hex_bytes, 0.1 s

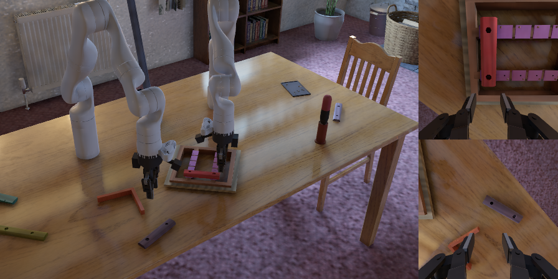R -165 976 1202, 0 100 0, -14 0 -99, 48. L 62 1035 1419, 0 100 -1, 13 1 99, 42. Camera 1126, 1 55 84, 100 -2 0

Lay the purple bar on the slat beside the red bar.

8107F88078008008006F47F880B7ED80080080081A
